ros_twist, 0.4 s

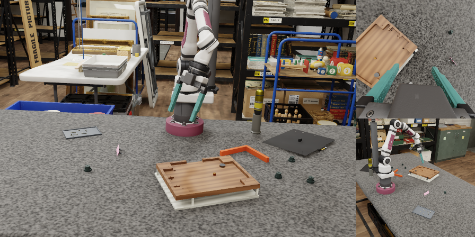R 399 -4 212, 19 -31 -93, -55 -82 16, 80. Camera 1596 27 608, -94 -3 -33, -5 100 4

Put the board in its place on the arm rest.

twist: {linear: {x: 0.016, y: -0.147, z: -0.125}, angular: {x: -0.16, y: -0.32, z: -0.43}}
gripper: {position: 0.080}
